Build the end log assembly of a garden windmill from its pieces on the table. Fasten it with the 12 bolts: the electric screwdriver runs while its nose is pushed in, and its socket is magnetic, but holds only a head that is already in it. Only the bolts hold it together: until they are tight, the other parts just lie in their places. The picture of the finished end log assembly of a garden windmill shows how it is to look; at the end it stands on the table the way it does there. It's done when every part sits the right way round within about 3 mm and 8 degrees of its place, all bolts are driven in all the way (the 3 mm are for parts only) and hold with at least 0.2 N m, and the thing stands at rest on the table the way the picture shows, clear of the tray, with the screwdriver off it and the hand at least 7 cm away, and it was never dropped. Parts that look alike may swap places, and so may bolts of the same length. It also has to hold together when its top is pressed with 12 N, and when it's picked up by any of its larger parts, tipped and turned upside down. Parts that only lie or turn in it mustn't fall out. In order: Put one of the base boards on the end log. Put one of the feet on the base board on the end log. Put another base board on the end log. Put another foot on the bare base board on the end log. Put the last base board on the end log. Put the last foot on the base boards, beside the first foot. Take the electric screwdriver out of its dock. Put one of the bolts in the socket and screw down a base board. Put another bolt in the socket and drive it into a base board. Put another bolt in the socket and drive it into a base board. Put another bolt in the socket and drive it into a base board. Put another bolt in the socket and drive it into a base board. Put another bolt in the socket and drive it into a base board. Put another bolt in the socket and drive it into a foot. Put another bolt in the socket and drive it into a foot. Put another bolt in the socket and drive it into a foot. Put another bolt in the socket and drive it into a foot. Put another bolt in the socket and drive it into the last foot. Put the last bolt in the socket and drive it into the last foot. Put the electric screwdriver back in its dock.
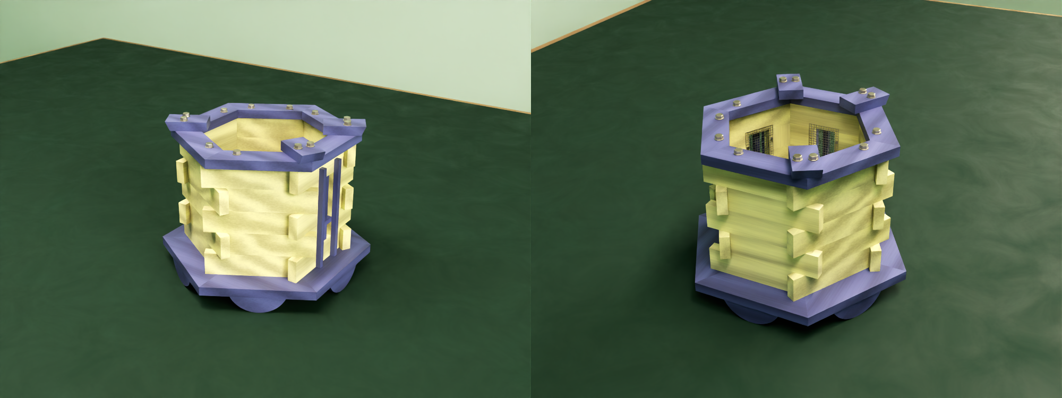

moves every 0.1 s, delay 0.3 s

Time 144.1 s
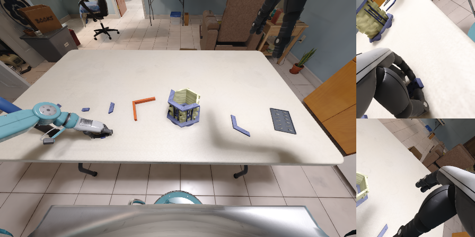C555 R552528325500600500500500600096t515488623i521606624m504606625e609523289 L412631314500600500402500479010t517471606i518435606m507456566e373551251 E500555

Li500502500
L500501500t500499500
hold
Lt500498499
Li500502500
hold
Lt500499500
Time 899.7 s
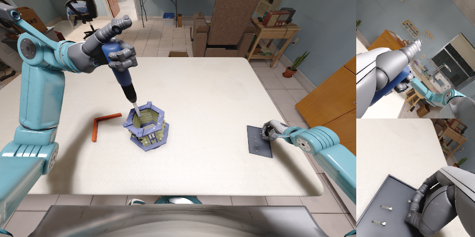C555 R603629317484599506538500592000t518540606i520552608m507545563e622581221 L479530300564497423423498436000t567406580i522453582m505459578e403581278 E500555

R467470501502494520500 L546481505
R464469500502493523500 L549487506
R462469499502492524500 L550493506
R462470500502492524500 L546497505
R462471501502493524500 L536499504
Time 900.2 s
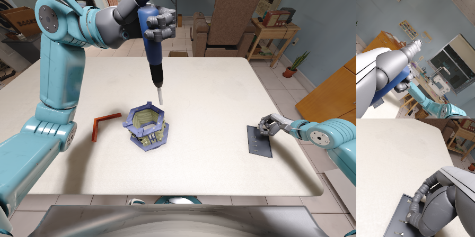C555 R589615317458591506529507595000t518540606i520552608m507545563e624579222 L501518303563498423423498437000t567406580i522453582m505459577e418573292 E500555

R461472502502493524500 L524499503
R460474503503493524500e487519511 L514500502
R458478502502492524500 L506500501
R456484501502492524500
R454490501502493524500
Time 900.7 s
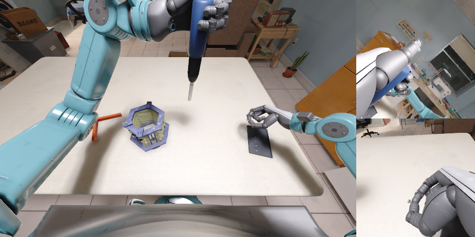C555 R569600317427568501513513598000t518540606i520552608m507545563e622582225 L520516305563498423423498437000t567406580i522453582m505459577e429570296 E500555

R451496501502493523500
R450500502502493523500
R449502502503493524500
R448504501502493524500
R450504501502493522500
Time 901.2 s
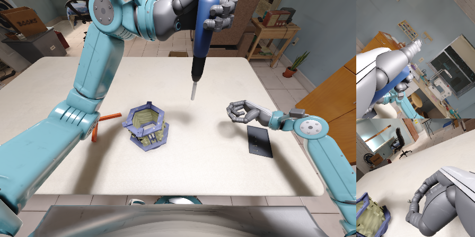C555 R544591317405531491494511599000t518540606i520552608m507545563e610595230 L521516305564498423423498436000t567406580i522453582m505459577e430570297 E500555

R456504501502494519500
R465503500501496515500
R476502500501497511500
R486502500501498507500
R494501500
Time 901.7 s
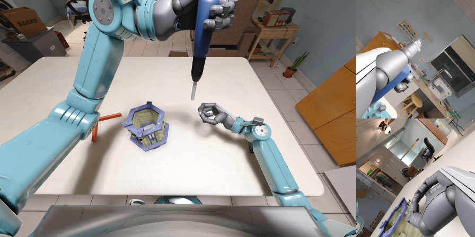C555 R518591318403491479478501598000t518540606i520552608m507545563e586609235 L521516305564498423423498436000t567406580i522453582m505459577e430570297 E500555

hold
hold
hold
hold
hold
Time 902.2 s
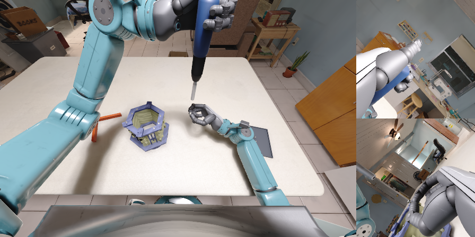C555 R510591317405480475475497597000t518540606i520552608m507545563e577611236 L521516305564498423423498436000t567406580i522453582m505459577e430570297 E500555

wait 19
L500501499501501501500
L499505499501504501500e498499500
L497509498501507500500e497499499
L495514498501510500500
L494518498500513500500e505505498
L494520499500514500500
L494519500501512500500
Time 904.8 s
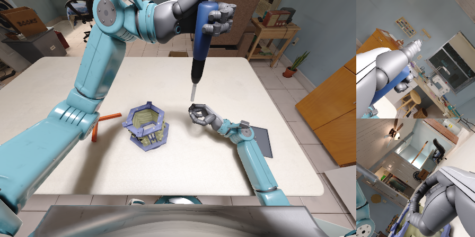C555 R511591318405481476476498597000t518540606i520552608m507545563e577611236 L520519304559498419419499441000t567406580i522453582m505459577e430570296 E500555

L496516499501509500500
L498513499501506500500
L499509499
L500505500
hold
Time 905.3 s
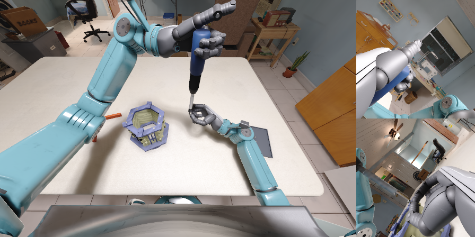C555 R511591318405481476476498597000t518540606i520552608m507545563e577611236 L517529303541497409409499459000t567406580i522453582m505459577e433574295 E500555

hold
hold
L500499499
hold
hold
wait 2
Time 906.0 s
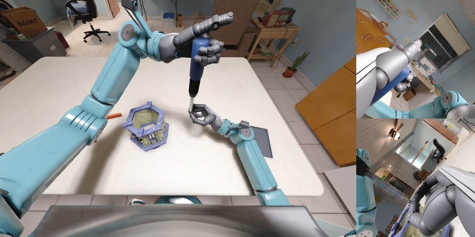C555 R511591318405481476476498597000t518540606i520552608m507545563e577611236 L517531303540498408408499460000t567406580i522453582m505459577e433574295 E500555

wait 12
Rt501504498
hold
hold
hold
hold
hold
hold
hold
hold
R499499500
R499498500
R499497501
R500497501
